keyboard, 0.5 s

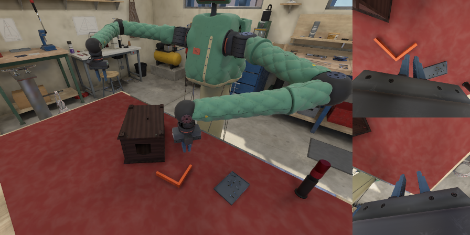R -490 392 1027, 1 100 0, -100 1 -8, 30. L 51 516 512, 6 99 9, 98 -7 16, 11. Base. Camera 1434, 1 56 83, 100 -1 0

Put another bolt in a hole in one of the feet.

R> d1 r1 L> d80 f37 s29 k19 q2 l3
